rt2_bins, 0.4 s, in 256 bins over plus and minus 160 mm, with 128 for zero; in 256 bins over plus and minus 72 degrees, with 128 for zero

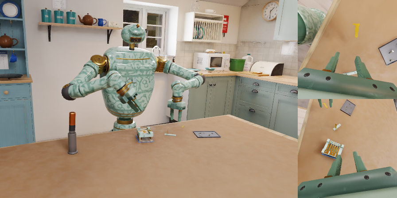R 514 -150 195, 24 59 -77, 89 18 42, 34. L 418 174 70, 1 0 -100, 93 37 1, 46. Base. Camera 1618 -724 549, -84 49 -23, 49 87 4

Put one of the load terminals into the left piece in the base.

0 143 169 133 159 162 96 176 123 172 123 128 128 144 148 128 128 128
